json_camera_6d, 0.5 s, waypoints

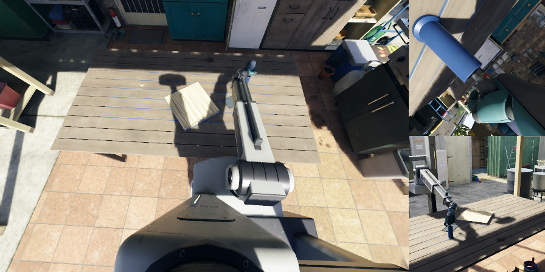R 389 -478 972, 98 -13 12, -17 -83 53, 0, tips 35 65 102, 18 32 74, 5 29 74, -8 26 68, -20 28 67. Base. Camera 884, 0 -36 -93
{"arm": {"position": [0.389, -0.478, 0.972], "rotation": [-0.031, 0.545, 0.838, -0.172, -0.829, 0.532], "gripper": 0.000, "thumb": [0.035, 0.065, 0.102], "index": [0.018, 0.032, 0.074], "middle": [0.005, 0.029, 0.074], "ring": [-0.008, 0.026, 0.068], "little": [-0.020, 0.028, 0.067]}, "base": [0.000, 0.000, 0.000]}

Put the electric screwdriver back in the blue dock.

{"arm": {"position": [0.389, -0.472, 0.987], "rotation": [-0.037, 0.546, 0.837, -0.173, -0.828, 0.533], "gripper": 0.000, "thumb": [0.034, 0.067, 0.101], "index": [0.020, 0.032, 0.074], "middle": [0.005, 0.029, 0.074], "ring": [-0.008, 0.027, 0.054], "little": [-0.018, 0.029, 0.048]}, "base": [0.000, 0.000, 0.000]}
